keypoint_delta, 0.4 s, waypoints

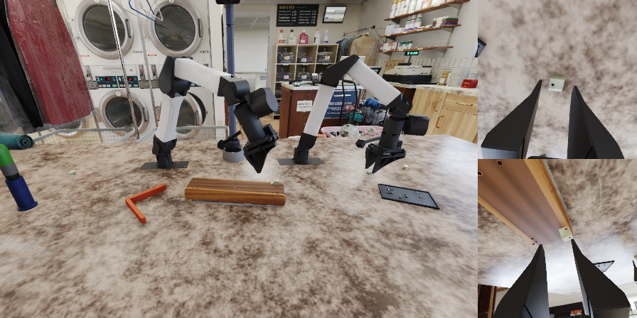R 61 304 611, 47 88 -11, 28 -3 96, 32. L 513 381 752, -1 100 0, -16 0 99, 35. Camera 1167, 0 41 91, 100 1 0

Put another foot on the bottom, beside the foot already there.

R395497520467509491502501473 L500512500496499504504499496
